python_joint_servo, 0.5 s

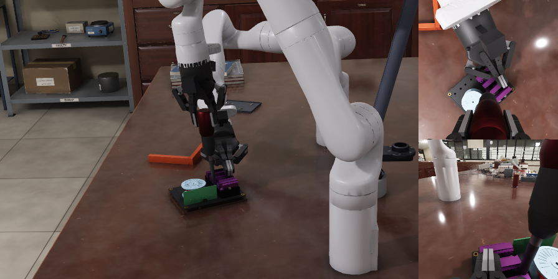R joints -36 91 -61 121 -6 15 119, 333 -9 828, -23 93 -30, 97 24 2, 0. L joints 27 29 -21 91 4 65 -122, 382 10 968, -10 -5 -99, -96 27 9, 37. Camera 175 1571 1524, 12 -92 -36, -99 -10 -7
right.servo_j([-0.627, 1.587, -1.061, 2.108, -0.096, 0.269, 2.074])
right.gripper.move(0.000)
left.servo_j([0.463, 0.499, -0.371, 1.582, 0.073, 1.127, -2.128])
left.gripper.move(0.037)

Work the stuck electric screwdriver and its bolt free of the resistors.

right.servo_j([-0.595, 1.582, -1.020, 2.107, -0.091, 0.249, 2.067])
left.servo_j([0.435, 0.537, -0.361, 1.517, 0.064, 1.179, -2.104])
left.gripper.move(0.028)
